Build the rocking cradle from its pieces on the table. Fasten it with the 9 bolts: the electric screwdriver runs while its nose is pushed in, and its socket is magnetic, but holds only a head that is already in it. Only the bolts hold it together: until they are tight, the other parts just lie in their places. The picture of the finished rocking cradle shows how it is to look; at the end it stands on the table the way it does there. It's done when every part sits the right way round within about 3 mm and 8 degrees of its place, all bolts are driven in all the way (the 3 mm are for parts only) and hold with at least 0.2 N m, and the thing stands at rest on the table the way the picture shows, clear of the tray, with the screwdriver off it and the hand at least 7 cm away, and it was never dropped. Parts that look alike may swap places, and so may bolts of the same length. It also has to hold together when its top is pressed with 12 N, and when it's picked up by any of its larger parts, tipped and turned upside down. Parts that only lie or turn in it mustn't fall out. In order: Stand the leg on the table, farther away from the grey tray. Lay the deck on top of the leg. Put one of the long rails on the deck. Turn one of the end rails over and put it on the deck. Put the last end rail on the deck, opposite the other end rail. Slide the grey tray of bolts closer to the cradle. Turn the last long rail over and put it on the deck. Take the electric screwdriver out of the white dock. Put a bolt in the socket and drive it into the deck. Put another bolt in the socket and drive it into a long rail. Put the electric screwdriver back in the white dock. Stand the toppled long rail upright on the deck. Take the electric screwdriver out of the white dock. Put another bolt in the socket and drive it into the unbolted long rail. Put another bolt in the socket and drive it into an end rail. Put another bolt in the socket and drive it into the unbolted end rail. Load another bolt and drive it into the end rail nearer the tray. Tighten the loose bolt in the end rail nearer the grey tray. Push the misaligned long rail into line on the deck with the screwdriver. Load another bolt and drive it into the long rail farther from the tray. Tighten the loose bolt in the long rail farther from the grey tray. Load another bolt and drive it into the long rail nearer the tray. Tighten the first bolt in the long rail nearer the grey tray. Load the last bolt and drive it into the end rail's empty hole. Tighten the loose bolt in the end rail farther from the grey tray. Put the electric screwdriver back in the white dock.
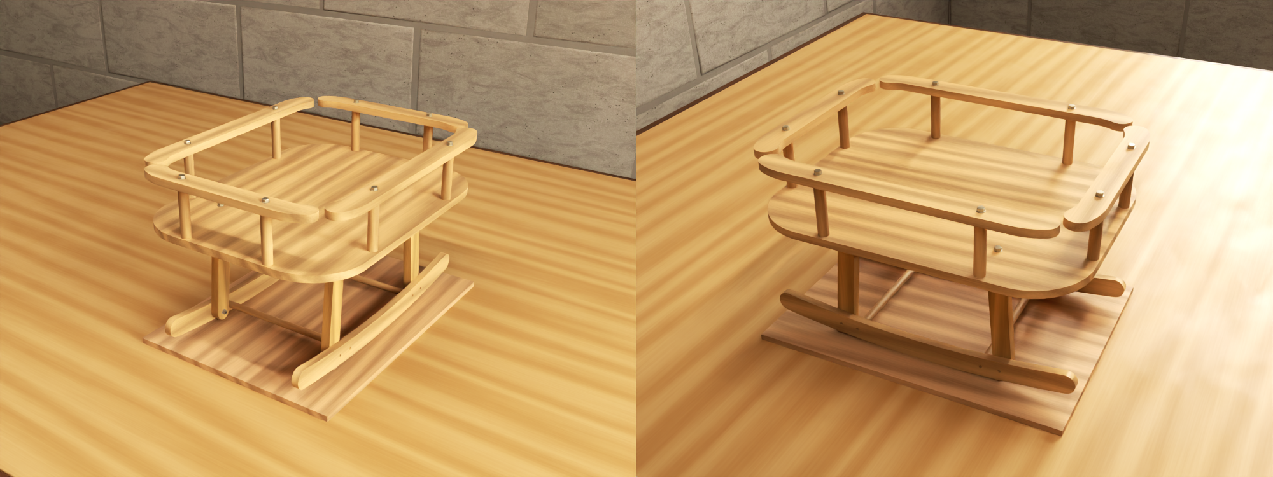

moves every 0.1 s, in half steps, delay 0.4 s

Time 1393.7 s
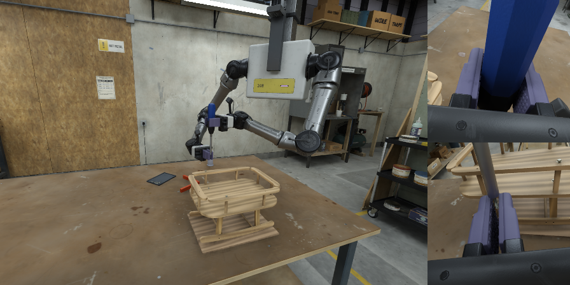C515 R495575478553500415415500447010e486544591 L490534477412501452452501588032e601553461

R487506518
R486508521
R489506518
R494504511
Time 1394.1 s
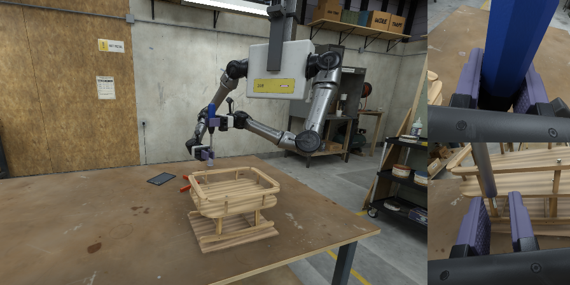C515 R495575478553500415415500447022e486544591 L490534477412501452452501588032e601553461

R501500507 L506498500
R514498512500496500500 L523496501
R530494518500492500500 L544494500
R556490516500490500500 L567486487
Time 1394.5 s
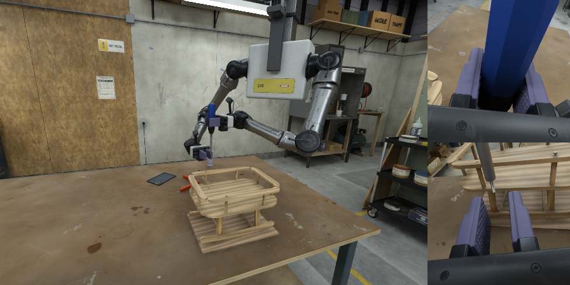C515 R492577482553500415415500447022e486543594 L490534477412501452452501588032e601553461

R573484509500488500500 L581480469
R582476501500488500500 L584480455
R581470496500490500500 L579482447
R582468492500490500500 L575482442
